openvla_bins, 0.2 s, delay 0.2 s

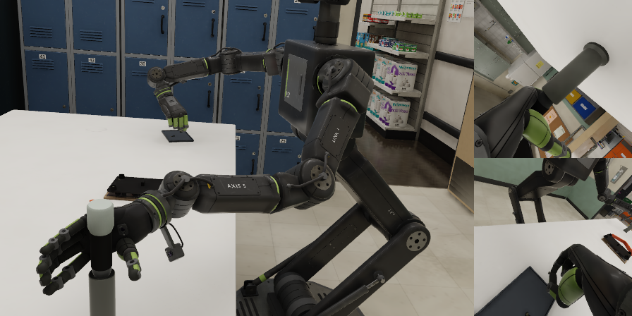R -209 -96 1729, 7 91 41, 61 28 -74, 0, tips 18 40 106, 19 53 108, 7 45 64, -10 42 58, -22 41 52. L -199 165 634, 4 39 -92, 99 -12 -1, 96, tips 15 13 123, 21 -105 124, 4 -106 125, -13 -107 122, -28 -105 102. Base. Camera 507, 7 -95 -31

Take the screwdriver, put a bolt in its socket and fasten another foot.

128 128 128 128 128 128 0 128 128 128 128 128 128 128 128 128 128 128 128 128 128 128 128 128 128 128 128 128 0 138 86 118 127 162 92 129 169 99 130 178 107 131 164 130 128 128 128
